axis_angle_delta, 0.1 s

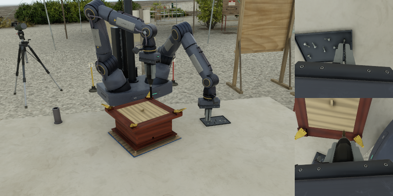R 394 -82 297, 0 0 -100, -95 -31 0, 31. L 527 205 31, -2 0 -100, -44 -90 1, 4. Base. Camera 1470 -656 659, -83 42 -37, 47 88 -3

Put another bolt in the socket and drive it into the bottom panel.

right position: 0.0 0.0 0.1; gripper: 2.1
left position: 0.0 0.0 0.0; gripper: 0.7
base: 0.0 0.0 0.0
